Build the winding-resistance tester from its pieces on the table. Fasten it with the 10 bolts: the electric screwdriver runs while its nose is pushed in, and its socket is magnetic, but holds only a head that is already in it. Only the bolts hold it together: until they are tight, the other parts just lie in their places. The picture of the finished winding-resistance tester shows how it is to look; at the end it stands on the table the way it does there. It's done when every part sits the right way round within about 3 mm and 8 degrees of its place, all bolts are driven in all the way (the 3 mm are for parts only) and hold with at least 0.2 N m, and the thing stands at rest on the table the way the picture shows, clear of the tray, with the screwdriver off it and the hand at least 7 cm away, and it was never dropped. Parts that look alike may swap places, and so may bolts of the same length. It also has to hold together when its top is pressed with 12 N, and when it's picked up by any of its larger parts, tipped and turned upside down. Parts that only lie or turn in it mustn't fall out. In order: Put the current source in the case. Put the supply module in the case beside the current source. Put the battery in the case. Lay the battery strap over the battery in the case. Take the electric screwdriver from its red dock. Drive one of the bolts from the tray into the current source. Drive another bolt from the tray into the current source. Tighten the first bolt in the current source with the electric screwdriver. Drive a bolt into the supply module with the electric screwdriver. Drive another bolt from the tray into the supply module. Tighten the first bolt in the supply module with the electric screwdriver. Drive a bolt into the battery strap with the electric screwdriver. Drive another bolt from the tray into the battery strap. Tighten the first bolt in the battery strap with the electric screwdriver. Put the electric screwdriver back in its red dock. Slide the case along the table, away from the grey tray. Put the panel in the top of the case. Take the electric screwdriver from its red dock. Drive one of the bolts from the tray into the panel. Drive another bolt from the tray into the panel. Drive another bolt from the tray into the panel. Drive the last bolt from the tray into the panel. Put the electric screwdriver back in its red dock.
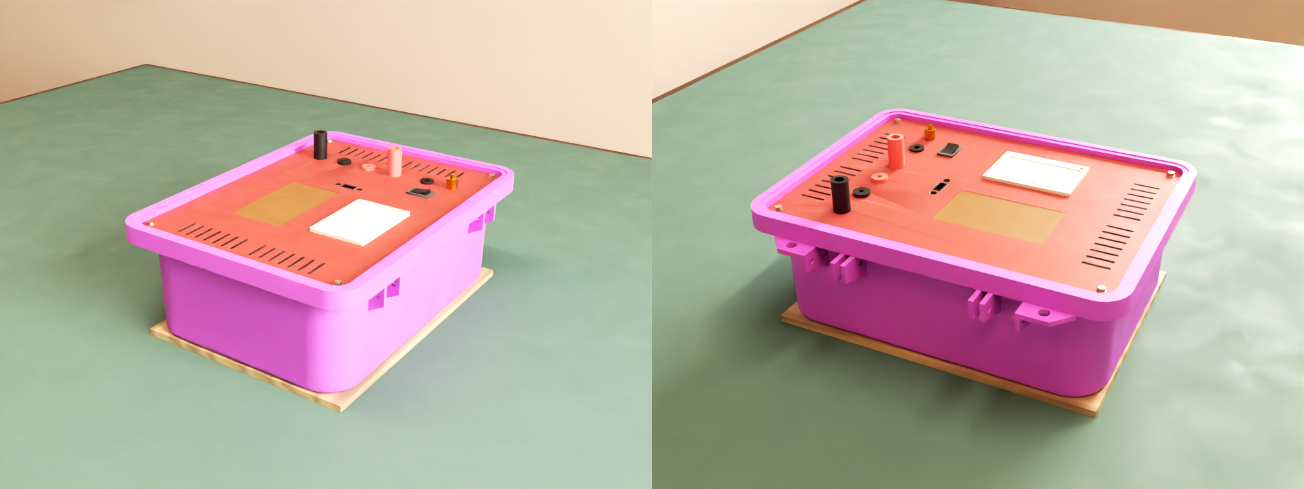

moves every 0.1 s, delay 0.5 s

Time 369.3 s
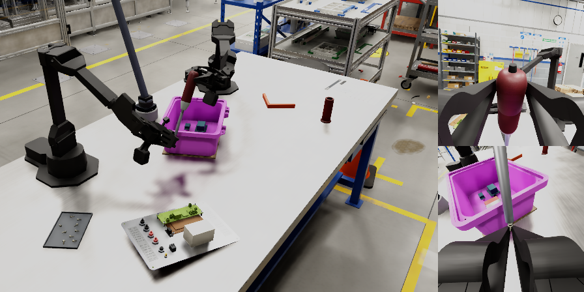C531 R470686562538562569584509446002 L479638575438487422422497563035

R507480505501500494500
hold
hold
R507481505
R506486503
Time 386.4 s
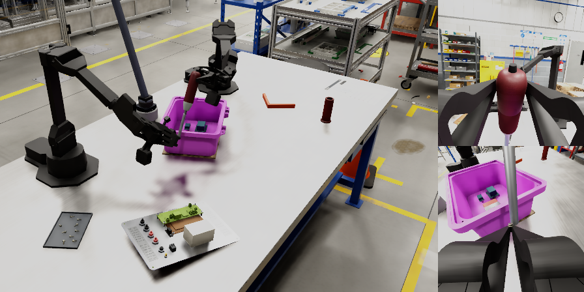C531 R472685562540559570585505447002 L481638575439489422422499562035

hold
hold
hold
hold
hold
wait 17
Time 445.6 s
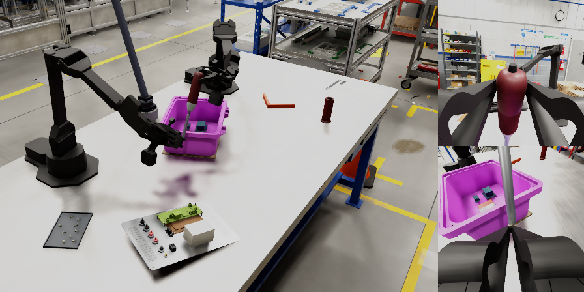C531 R476687563540560570584506447002 L484639575439490421421499561035

R490501498508501495500 L487474501
R494494502 L484474500493502503500
R497488505504500497500 L483472500
R502484504502500496500 L485472501
R506481503500500495500 L488472501493501502500
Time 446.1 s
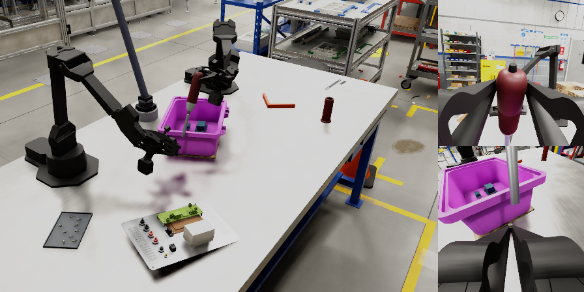C531 R472692561541554573585505448002 L484638575439490421421499561035

R507483502
hold
hold
L498472503
L499469505
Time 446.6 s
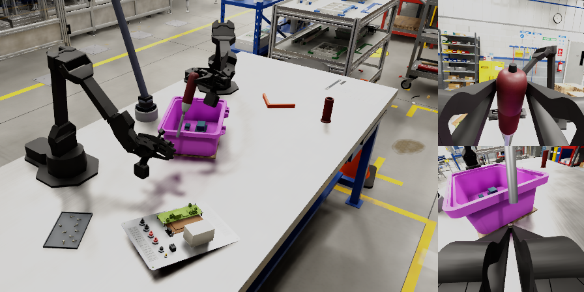C531 R469692561544547576585505448002 L479639574438488422422498563035

L500466507
L500465507
hold
hold
hold
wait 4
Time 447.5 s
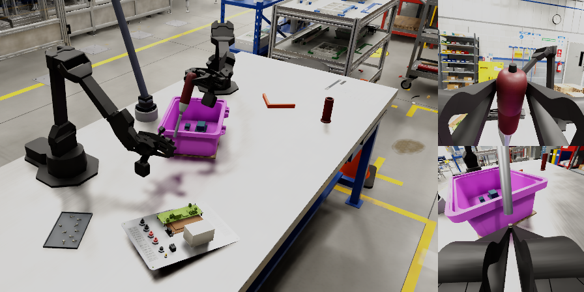C531 R470691562544547576585504448002 L478639574438487423422498563035

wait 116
L500466507
hold
hold
hold
hold
hold
hold
hold
hold
hold
hold
hold
hold
hold
hold
hold
hold
hold
hold
hold
hold
hold
hold
hold
hold
hold
hold
hold
hold
hold
hold
hold
hold
hold
hold
hold
hold
hold
hold
hold
hold
hold
hold
hold
hold
hold
hold
hold
hold
hold
hold
hold
hold
hold
hold
hold
hold
hold
hold
hold
hold
hold
hold
hold
hold
hold
hold
hold
hold
hold
hold
hold
hold
hold
hold
hold
hold
hold
hold
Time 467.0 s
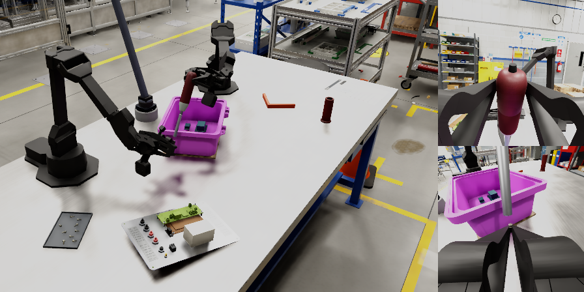C531 R470690562544547576585503448002 L478638574438487423422499563035

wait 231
R503491501 L500469506
R502489501 L499472506
R502485502 L498474506495501501500
R502482503 L497477506496501501500
L497478506
R503486503
hold
hold
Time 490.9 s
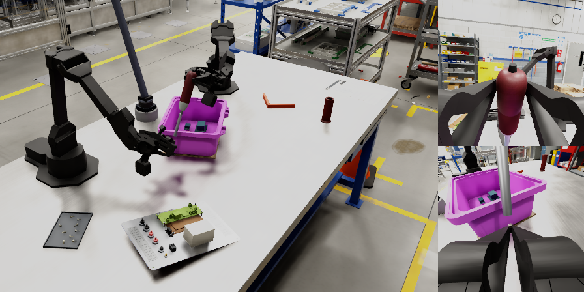C531 R470690562544547576585504448002 L478638574438487423422499563035

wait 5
R503490502
R503492502
hold
R503493502
hold
R503493502
hold
hold
hold
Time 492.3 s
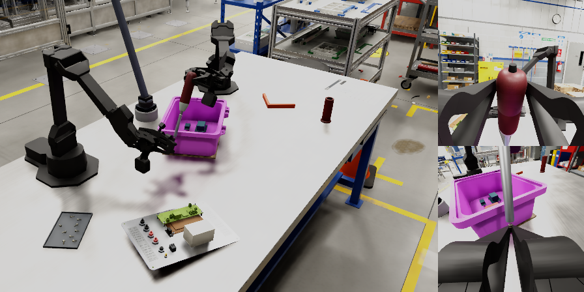C531 R470688562545547576585504448002 L478638574438487423422499563035

hold
hold
R503491502
R502490502
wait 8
R503490502
hold
R504488502
R505487502
R506486502
R506484501
R507483502
R507481502
R507479502
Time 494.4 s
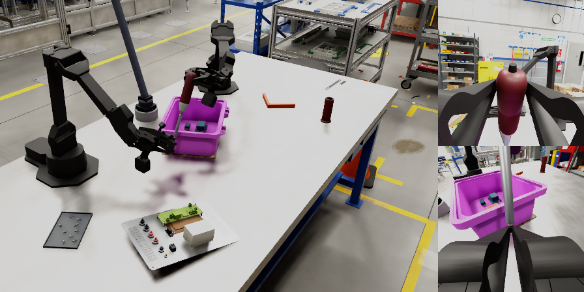C531 R470687563544547576585504448002 L478639574438487423422499563035

R507478503
R508477503
R508478504
hold
hold
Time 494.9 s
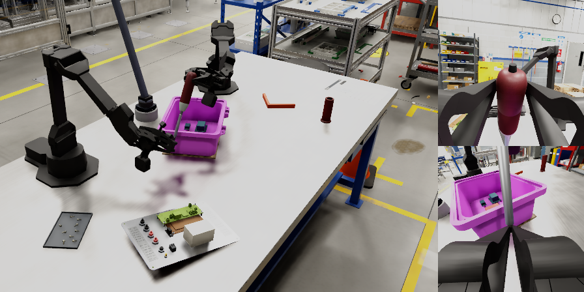C531 R470687563544548576585505448002 L478638574438487423422498563035

hold
hold
hold
hold
hold
hold
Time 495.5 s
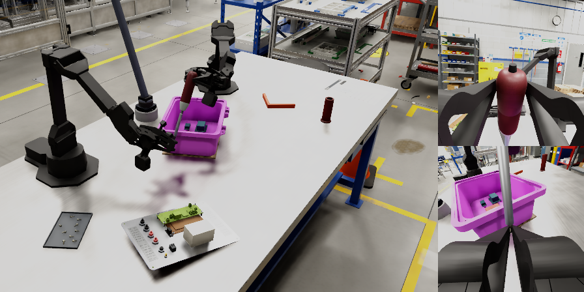C531 R470686562543549576585506448002 L478638574438486423422498563035

hold
R507480504
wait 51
R507480504
R507479505
R507477505
R507476505
R508476505
R508476505
hold
hold
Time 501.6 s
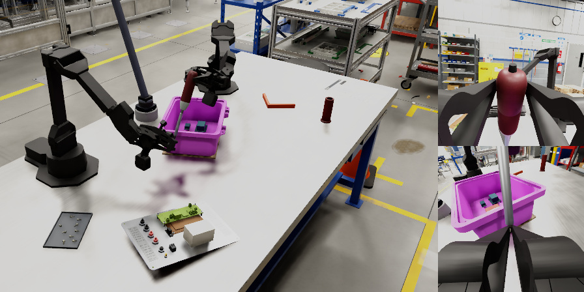C531 R471686562543549576585506447002 L479637574438486423422498563035

hold
hold
hold
hold
hold
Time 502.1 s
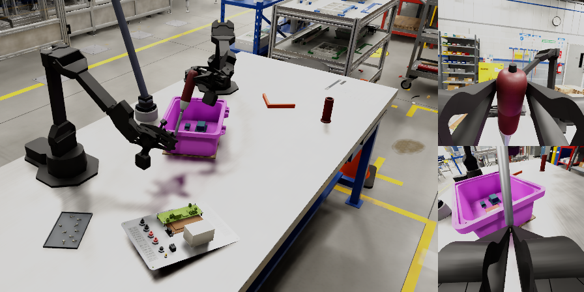C531 R471685562543549576585506447002 L479637575438486423422498563035

hold
hold
hold
hold
hold
hold
hold
hold
hold
R507478506
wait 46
R506479506
hold
R506478507
R505478508
R505477508
R504477508
R504478508
hold
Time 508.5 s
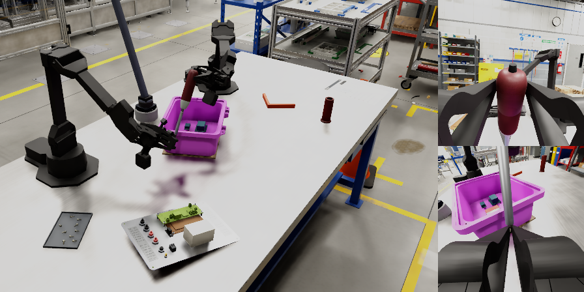C531 R471684562544549575585506447002 L479636575438485423422498563035

hold
hold
hold
hold
hold
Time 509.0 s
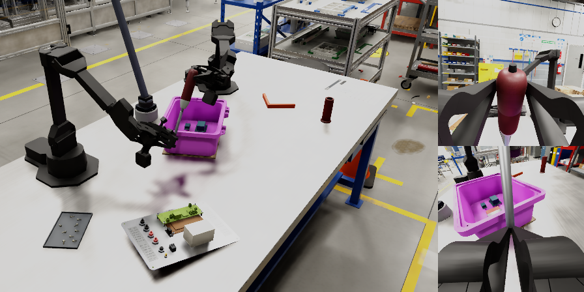C531 R471683563544549576585505448002 L479636575438485423422498563035

hold
hold
hold
hold
hold
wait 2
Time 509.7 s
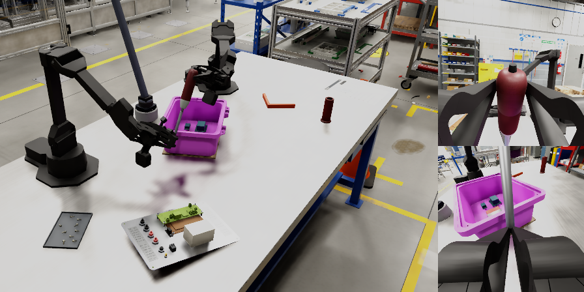C531 R471683563544549576585505448001 L479636575438485423422498563035

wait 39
R504484505501499495517
R504488502501500497500
R504491500500500498500
R503492500
hold
hold
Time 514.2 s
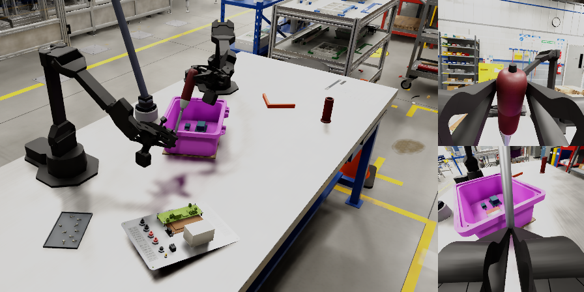C531 R471683563544549576585505448001 L479636575438485423422498563035

hold
hold
hold
hold
hold
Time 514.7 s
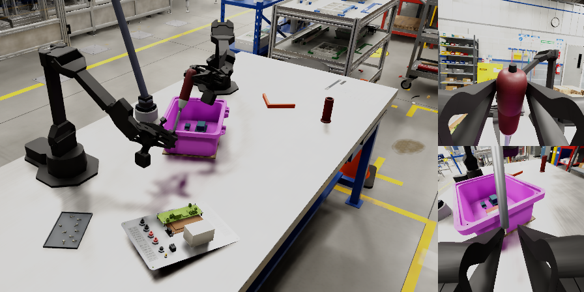C531 R471683562543550575585505448018 L477636575437485423423498564035

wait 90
R504489501 L499484503
R503486496500501497500 L499479505496500500500
R502483489500501496500 L499475506495501501500
R498479482499501496500 L499474506
R495477475497500494500 L500472507
R493479466492498491500 L501465511495500501500
R491485460486495486490 L503457517495500500500
R489493453478490481500 L506451527497499498500
R488500447472487477500 L509444538499499496500
R488505442467483476500 L515443551502498493500
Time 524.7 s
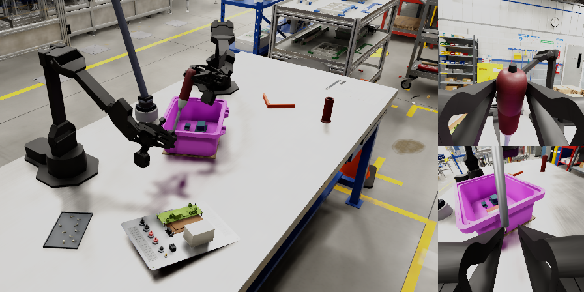C531 R470683561543550575585505448019 L477636575437485424423498564035

R486508438464480476500 L519449561505497491500
R484512436463476478500 L521458567507496489500
R480515435463474480500 L522467570509495488500
R477516435464472483500 L521480568510494488500
R474517436464470486500 L520491564509494488500
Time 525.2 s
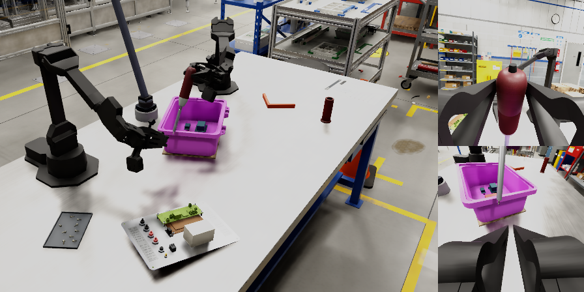C531 R464681547544557569589483457007 L477634579437490423423497564035

R471516436465468488500 L517502554507494490500
R469515436466466490500 L514510543505495492500
R467514436468464493500 L510520528504497496500
R466514437469463496500 L506526516502499499500
R465513438470462498500 L503526509500500500500
